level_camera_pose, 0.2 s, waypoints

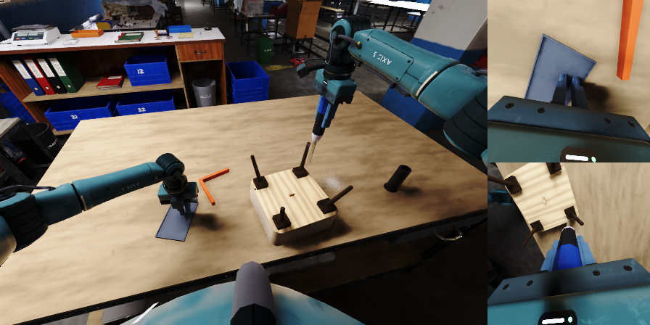R 224 302 501, -1 100 0, -20 0 98, 31. L -200 591 390, 0 100 0, 100 0 9, 11. Base. Head 2 43. Camera 612, 0 68 73, 100 0 0
R556575375499600500480500598031 L450648348500600500600500509011 B500500500 E500500

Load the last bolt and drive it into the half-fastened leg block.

R556575375499600500480500598000 L450645345500600500600500509011 E501500
